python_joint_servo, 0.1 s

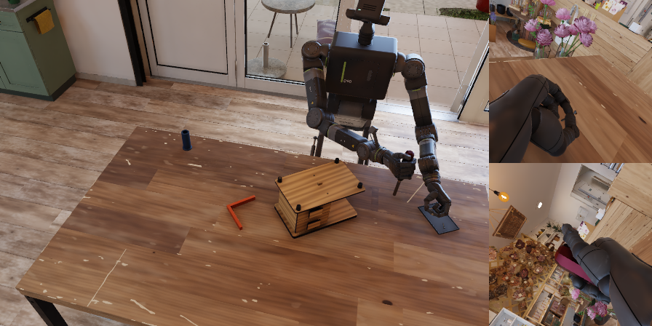R joints 58 -14 -46 54 22 4 105, 618 258 1123, 6 96 28, 99 -9 10, 0, tips 67 96 77, 21 34 81, 5 28 67, -11 27 62, -27 37 71. L joints 16 25 -4 95 -5 -44 104, 613 364 860, 80 -35 -48, -41 -91 -1, 0, tips 18 -41 105, 19 -54 107, 6 -45 62, -10 -43 56, -22 -42 51. Torso joints 284. Base. Camera 1743 -56 2065, -70 -20 -69, -27 96 -1
right.servo_j([1.017, -0.249, -0.810, 0.940, 0.381, 0.070, 1.829])
right.gripper.move(0.000)
right.move_thumb(0.067, 0.096, 0.077)
right.move_index(0.021, 0.034, 0.081)
right.move_middle(0.005, 0.028, 0.067)
right.move_ring(-0.011, 0.027, 0.062)
right.move_little(-0.027, 0.037, 0.071)
left.servo_j([0.277, 0.442, -0.078, 1.654, -0.086, -0.767, 1.823])
left.gripper.move(0.000)
left.move_thumb(0.018, -0.041, 0.105)
left.move_index(0.019, -0.054, 0.107)
left.move_middle(0.006, -0.045, 0.062)
left.move_ring(-0.010, -0.043, 0.056)
left.move_little(-0.022, -0.042, 0.051)
torso.move(0.284)
base.move(0.000, 0.000, 0.000)

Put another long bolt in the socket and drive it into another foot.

right.servo_j([1.020, -0.247, -0.813, 0.943, 0.382, 0.064, 1.831])
right.move_thumb(0.064, 0.095, 0.080)
right.move_index(0.021, 0.033, 0.075)
right.move_middle(0.005, 0.030, 0.061)
right.move_ring(-0.011, 0.028, 0.057)
right.move_little(-0.027, 0.038, 0.069)
left.servo_j([0.276, 0.514, -0.111, 1.601, 0.075, -0.567, 1.790])
left.move_thumb(0.019, -0.047, 0.101)
left.move_index(0.020, -0.048, 0.104)
left.move_ring(-0.010, -0.043, 0.055)
left.move_little(-0.021, -0.042, 0.051)
